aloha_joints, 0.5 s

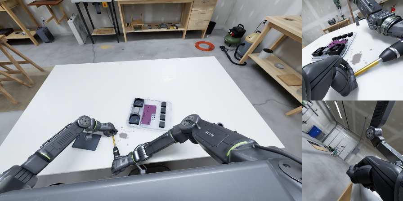R joints 44 3 -125 76 40 22 7, 178 190 754, -22 59 -78, -13 77 62, 0, tips 29 55 85, 17 34 55, 5 31 58, -7 25 56, -18 24 54. L joints 14 46 -40 84 91 -60 -57, 375 214 758, -30 -13 -95, -39 92 -1, 0, tips 14 -35 89, 16 -46 91, 6 -37 53, -8 -37 47, -18 -35 43. Torso joints 794. Base. Head -6 54. Camera 126 -6 1454, 58 -6 -81, -10 -99 0
[0.241, 0.801, -0.707, 1.468, 1.591, -1.048, -0.995, 0.00, 0.014, -0.035, 0.089, 0.016, -0.046, 0.091, 0.006, -0.037, 0.053, -0.008, -0.037, 0.047, -0.018, -0.035, 0.043, 0.776, 0.058, -2.185, 1.323, 0.706, 0.387, 0.130, 0.00, 0.029, 0.055, 0.085, 0.017, 0.034, 0.055, 0.005, 0.031, 0.058, -0.007, 0.025, 0.056, -0.018, 0.024, 0.054, 0.794, 0.000, 0.000, 0.000, -0.104, 0.942]

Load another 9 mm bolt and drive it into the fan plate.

[0.235, 0.802, -0.708, 1.472, 1.590, -1.045, -0.996, 0.00, 0.015, -0.039, 0.087, 0.017, -0.041, 0.089, 0.006, -0.037, 0.054, -0.008, -0.037, 0.047, -0.018, -0.035, 0.043, 0.780, 0.054, -2.194, 1.319, 0.701, 0.393, 0.136, 0.00, 0.028, 0.056, 0.085, 0.016, 0.040, 0.048, 0.004, 0.038, 0.045, -0.008, 0.035, 0.043, -0.019, 0.034, 0.039, 0.794, 0.000, 0.000, 0.000, -0.104, 0.943]
